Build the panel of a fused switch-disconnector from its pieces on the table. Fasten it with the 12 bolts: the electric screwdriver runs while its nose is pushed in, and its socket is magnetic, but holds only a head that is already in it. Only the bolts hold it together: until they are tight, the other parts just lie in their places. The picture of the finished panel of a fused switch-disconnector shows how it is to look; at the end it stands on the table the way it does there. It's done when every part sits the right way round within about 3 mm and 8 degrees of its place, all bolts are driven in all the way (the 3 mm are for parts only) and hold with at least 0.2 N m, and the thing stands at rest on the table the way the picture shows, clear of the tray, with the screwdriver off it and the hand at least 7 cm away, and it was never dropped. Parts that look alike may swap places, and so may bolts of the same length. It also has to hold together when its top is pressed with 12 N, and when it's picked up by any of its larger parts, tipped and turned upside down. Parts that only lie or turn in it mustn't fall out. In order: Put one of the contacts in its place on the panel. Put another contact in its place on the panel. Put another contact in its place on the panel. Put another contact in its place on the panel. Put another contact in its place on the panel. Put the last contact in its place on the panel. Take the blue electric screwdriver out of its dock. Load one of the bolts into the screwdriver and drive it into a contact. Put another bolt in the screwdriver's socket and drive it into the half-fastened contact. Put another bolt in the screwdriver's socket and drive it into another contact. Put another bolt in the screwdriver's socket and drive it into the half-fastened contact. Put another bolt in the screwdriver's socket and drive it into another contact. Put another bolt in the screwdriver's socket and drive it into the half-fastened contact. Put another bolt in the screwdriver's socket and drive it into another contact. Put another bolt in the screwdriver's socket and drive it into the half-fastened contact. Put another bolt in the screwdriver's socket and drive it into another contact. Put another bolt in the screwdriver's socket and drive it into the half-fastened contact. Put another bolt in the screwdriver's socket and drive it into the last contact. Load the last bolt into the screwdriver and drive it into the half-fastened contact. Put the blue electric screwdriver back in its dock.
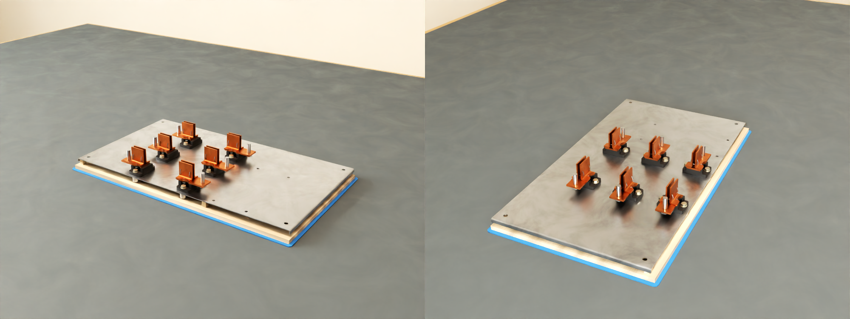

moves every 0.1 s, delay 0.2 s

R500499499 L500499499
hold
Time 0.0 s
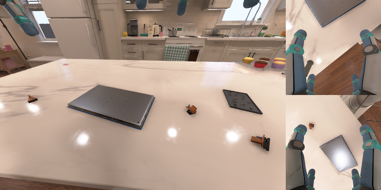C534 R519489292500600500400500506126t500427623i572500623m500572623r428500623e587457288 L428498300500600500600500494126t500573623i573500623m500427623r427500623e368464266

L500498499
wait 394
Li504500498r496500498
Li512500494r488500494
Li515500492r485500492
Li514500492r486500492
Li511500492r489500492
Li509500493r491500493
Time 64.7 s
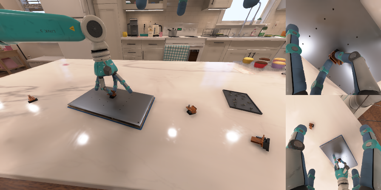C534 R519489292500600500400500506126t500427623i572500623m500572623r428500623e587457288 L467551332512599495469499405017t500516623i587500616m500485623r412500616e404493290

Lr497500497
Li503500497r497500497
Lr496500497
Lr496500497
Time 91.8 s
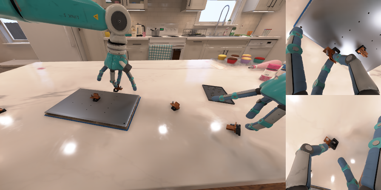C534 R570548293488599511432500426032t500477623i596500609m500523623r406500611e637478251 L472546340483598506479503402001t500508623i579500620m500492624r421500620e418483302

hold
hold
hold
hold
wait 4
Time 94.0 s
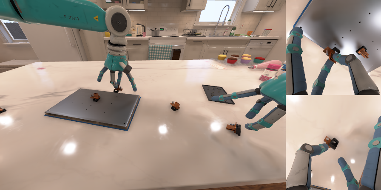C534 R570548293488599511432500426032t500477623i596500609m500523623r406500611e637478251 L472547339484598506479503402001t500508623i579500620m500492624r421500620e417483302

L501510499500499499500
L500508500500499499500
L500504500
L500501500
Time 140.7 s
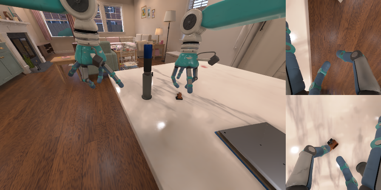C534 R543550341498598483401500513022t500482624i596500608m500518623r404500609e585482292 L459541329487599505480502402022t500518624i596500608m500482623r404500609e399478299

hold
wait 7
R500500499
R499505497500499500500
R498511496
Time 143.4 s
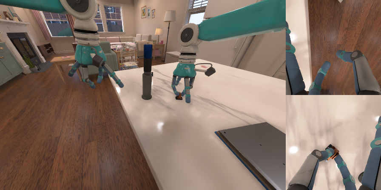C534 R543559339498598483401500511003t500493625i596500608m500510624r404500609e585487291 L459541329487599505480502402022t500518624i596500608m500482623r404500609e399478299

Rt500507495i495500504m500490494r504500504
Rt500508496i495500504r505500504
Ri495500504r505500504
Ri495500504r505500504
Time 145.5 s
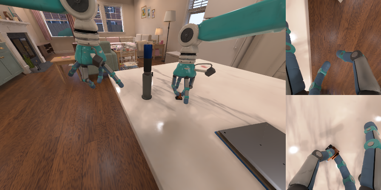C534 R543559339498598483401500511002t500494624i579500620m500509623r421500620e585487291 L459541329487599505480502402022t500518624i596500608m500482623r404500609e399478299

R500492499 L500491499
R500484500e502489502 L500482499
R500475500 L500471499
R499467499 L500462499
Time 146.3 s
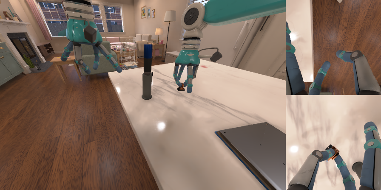C534 R543542339498599483401500511002t500494624i579500620m500510623r421500620e588477292 L459521329487599505480503402022t500518624i596500608m500482623r404500609e399468299

L500460500
L499468499e501478497
L499478499
L500487499e501487498
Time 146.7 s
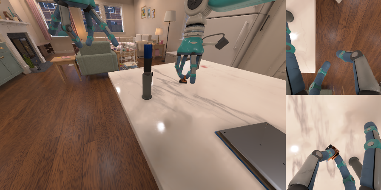C534 R543538339498598483401500511002t500494624i579500620m500510623r421500620e589476292 L459506329487599505480502402022t500518624i596500608m500482623r404500609e399458298

hold
L500498499
Rt500506497
hold
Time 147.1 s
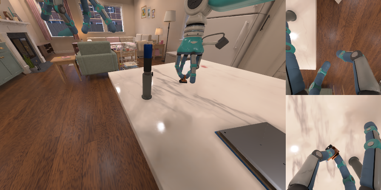C534 R543538339498598483401500511002t500494624i579500620m500510623r421500620e589476292 L458501329487599505480502402022t500518624i596500608m500482623r404500609e399455298

hold
hold
hold
B500500498
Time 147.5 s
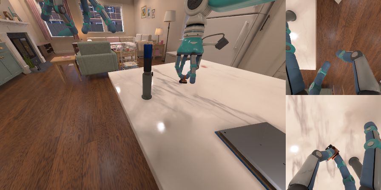C534 R543538339498598483401500511002t500494624i579500620m500509623r421500620e589476292 L458501329487599505480502402022t500518624i596500608m500482623r404500609e399455298

R503498498500501500500 L503499500500501500500 B500500491
R509498496500502500500 L508498502500502500500 B500500480
R517499494500504500500 L515498504500503500500 B499500469
R522499492500505500500e521496494 L520498504500504500500 B499499459
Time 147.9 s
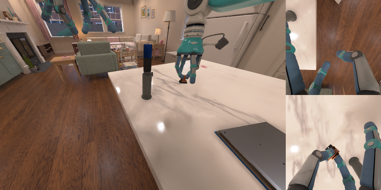C534 R545538338498598483401500513002t500494624i579500620m500509623r421500620e592476289 L461501330487599505478502402022t500518624i596500608m500482623r404500609e403455301

R522498491500504500500 L521499504501505500500 B499497450
R521498492500504500500 L521499504501505500500 B499495442
R521499492500504500500 L520499504500504500500 B499494435
R519498492500504500500 L519498502500503500500 B499491431
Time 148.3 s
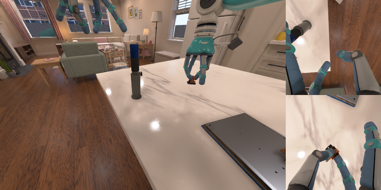C534 R556533330496598483403500523002t500494624i579500620m500509623r421500620e603469279 L471496331488599507469503405022t500518624i596500608m500482623r404500609e413450305

R516498493 L516498501500503500500 B498489428
R514498494500502500500 L514499500 B499486424
R514499495500502500500 L513499500500502500500 B499483420
R513499496 L513498500 B499480424
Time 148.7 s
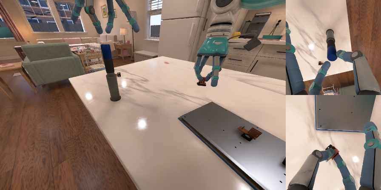C534 R568539329495598483404500528002t500494624i579500620m500509623r421500620e614474275 L484502334488599507464502407022t500518624i596500608m500482623r404500609e426456311

R505498498 L506498499 B499477428
R501498501500499500500 L501498498501499500500 B499474432
R499498503500498500500 L499499497500498500500 B499471439
R497498504500498500500 L497499497500498500500 B498468445
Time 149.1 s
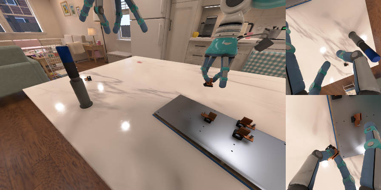C534 R569536327495598483405500530002t500494624i579500620m500509623r421500620e613471274 L484498333488599507462502407022t500518624i596500608m500482623r404500609e425453310

R495498504500497500500 L495498496500497500500 B498466453
R492498504500497499500 L492498496500497500500 B498464459
R493499505500497499500 L493498496500497500500 B497462468
R488499507500496500500 L489499496500496500500 B497460481
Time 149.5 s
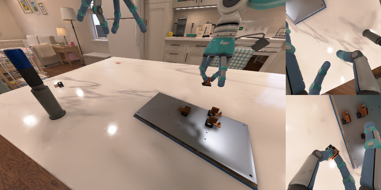C534 R565535330496598483403500525002t500494624i579500620m500509623r421500620e609471279 L481498332488599507467502405022t500518624i596500608m500482623r404500609e420452308

R484497506500496500500 L485498493500496499500 B497459484
R488497505500496500500 L488498493500496500500
R485499506500496500500 L487499495500496500500
R486498505501497500500 L487499495500497500500
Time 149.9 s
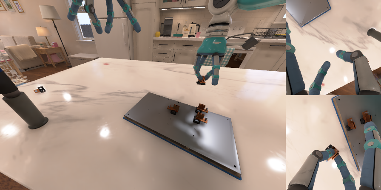C533 R557536338498598482401500514002t500494624i579500620m500509623r421500620e600472290 L472498330487599505478503403022t500518624i596500608m500482623r404500609e411453302

R492498502501498500500 L492498496500498500500
L499498498
R502499499 L502498500
hold
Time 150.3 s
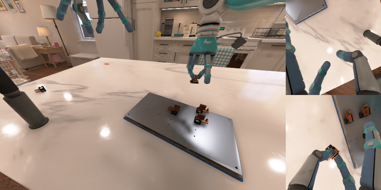C533 R552535339499598483400500510002t500494624i579500620m500509623r421500620e596472292 L468498328487599505482502402022t500518624i596500608m500482623r404500609e408453301

hold
hold
L501499499
L500499499 B500500500
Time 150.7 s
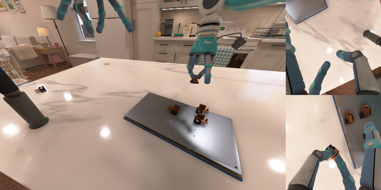C533 R552536339499599483400500510002t500494624i579500620m500509623r421500620e597472292 L468498329487599505482502402022t500518624i596500608m500482623r404500609e408453301

hold
L499499501
R505498496500501500500 L505498499500501500500
L504496497
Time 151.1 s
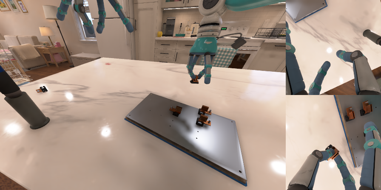C533 R554536339498598483401500511002t500494624i579500620m500509623r421500620e597473291 L470499329487599505481502402022t500518624i596500608m500482623r404500609e409453301

R499498500500500500500 L498498499500500500500
R496499502 L496499500500499500500
hold
R499498499
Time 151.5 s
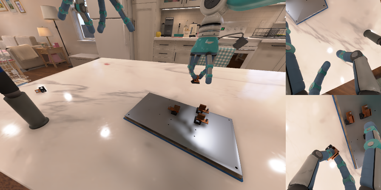C533 R553536340498598482401500511002t500494624i579500620m500509623r421500620e597473292 L468498329487599504482502402022t500518624i596500608m500482623r404500609e408453301

L499499498
R499499500500499500500
hold
L500498499
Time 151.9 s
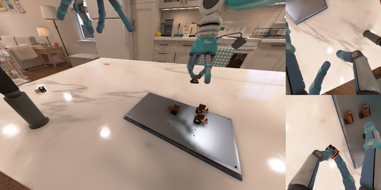C533 R552536340499598483400500510002t500494624i579500620m500509623r421500620e596473292 L468499329487599505482502402022t500518624i596500608m500482623r404500609e408453301

hold
hold
hold
hold
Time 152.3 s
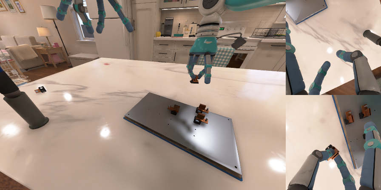C533 R552536340499598483400500510002t500494624i579500620m500509623r421500620e596473292 L468498329487599505482502402022t500518624i596500608m500482623r404500609e408453301

Lt500501500m500499500
R497499496501497500500 L498500503500498500500t500505500m500495500
R492499491501492500500 L494502508501495500500
R484501482501484500500 L488506517502491500500
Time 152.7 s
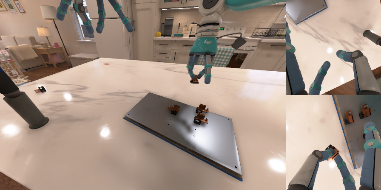C533 R552536339499599483400500508002t500494624i579500620m500509623r421500620e597473292 L468498329487599504483502402024t500519624i596500608m500481623r404500609e408453301

R476502473502476501500 L481510526502486499500
R471503466502470501500 L477513532503482499500
R468503463501466500500 L474514535504479499500
R466504462500465499500e486499505 L472514532504474498500
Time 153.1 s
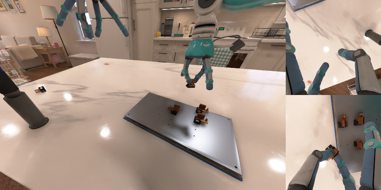C533 R541537327504599486405500469002t500494624i579500620m500509623r421500620e597473292 L459504342487599505506506400032t500522624i596500608m500477623r404500609e406455301

R466504461500465499500 L467516526505467498500
R468505463499466499500 L464517519507461498500
R470506465499469499500 L461517514508455497500
R476510473499476500500 L459517511508452496500
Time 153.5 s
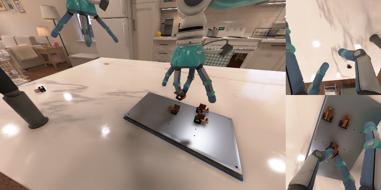C533 R527540311512599490433501426002t500494624i579500620m500509623r421500620e589473294 L445511352487599506555512418032t500522624i596500608m500477623r404500609e401459299

R484514481499484500500 L458517510507450496500
R493514490499491500500 L459517510507450496500
R498510496 L459517510508451496500
R500505499 L458518509508451496500
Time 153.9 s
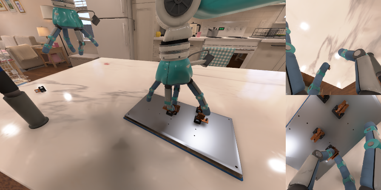C533 R521545304514599492450500413002t500494624i579500620m500509623r421500620e583477295 L427519357488599507597513478032t500522624i596500608m500477623r404500609e392464295

L458518509507450496500
L459518509507451496500
R500499500 L459517508507453496500
L459516503506460497500
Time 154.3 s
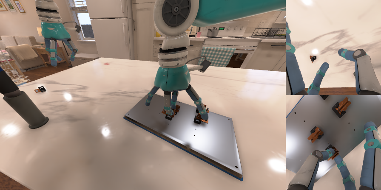C533 R521547304514599492450500413002t500494624i579500620m500509623r421500620e583478295 L411527361488599508590507542032t500522624i596500608m500477623r404500609e385468291

L459516497505470497500
L458515489503482498500
L458515482501492499500
L462515480
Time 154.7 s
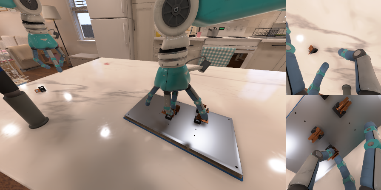C533 R521547304514599492450500413002t500494624i579500620m500509623r421500620e583478295 L391535359488599509561500579032t500522624i596500608m500477623r404500609e379471286

L466517481
L474518487
L484519493
L492516497
